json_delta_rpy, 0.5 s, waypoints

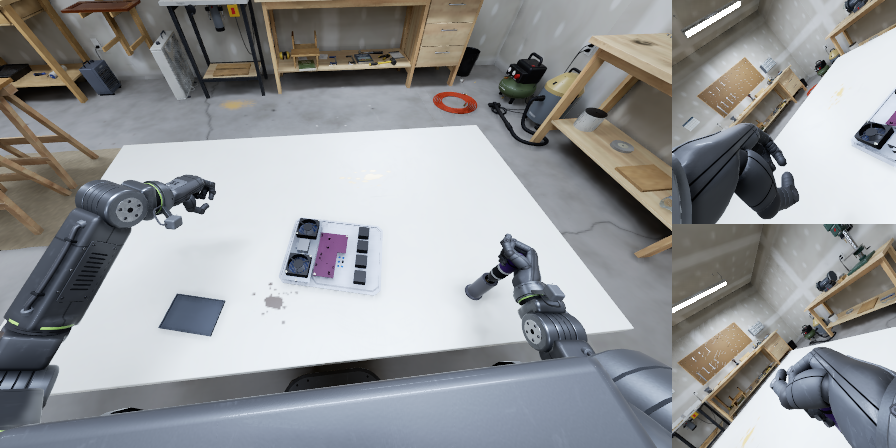R 383 -410 977, 86 50 -9, 50 -87 0, 0, tips 29 55 86, 17 35 53, 5 31 57, -7 25 56, -18 24 54. L 542 259 1008, 23 -11 -97, -88 41 -26, 3, tips 15 -28 91, 15 -51 91, 6 -36 62, -8 -34 56, -18 -33 50. Base. Head -6 54. Camera 125 -8 1454, 58 -6 -81, -10 -99 0

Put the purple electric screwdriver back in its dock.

{"right": {"position": {"x": 0.0, "y": 0.0, "z": -14.0}, "rotation": {"roll": -0.2, "pitch": 0.3, "yaw": 0.0}, "thumb": {"thumb_x": -0.4, "thumb_y": 0.9, "thumb_z": -0.7}, "index": {"index_x": -1.0, "index_y": 5.9, "index_z": -5.0}, "middle": {"middle_x": -0.9, "middle_y": 7.1, "middle_z": -12.9}, "ring": {"ring_x": -0.5, "ring_y": 10.0, "ring_z": -12.9}, "little": {"little_x": -0.5, "little_y": 11.1, "little_z": -14.1}}, "left": {"position": {"x": -0.7, "y": -0.2, "z": 0.6}, "rotation": {"roll": -0.1, "pitch": 0.0, "yaw": 0.0}, "grip": 0.04, "thumb": {"thumb_x": -0.1, "thumb_y": 0.6, "thumb_z": -0.1}, "index": {"index_x": 0.0, "index_y": -0.6, "index_z": 0.0}, "middle": {"middle_x": 0.0, "middle_y": -0.1, "middle_z": -0.3}, "ring": {"ring_x": 0.0, "ring_y": 0.0, "ring_z": -0.4}, "little": {"little_x": 0.1, "little_y": -0.1, "little_z": 0.0}}, "base": {"forward": 0.1, "left": 0.1, "turn_left": 0.0}, "head": {"pan": 0.0, "tilt": 0.1}}
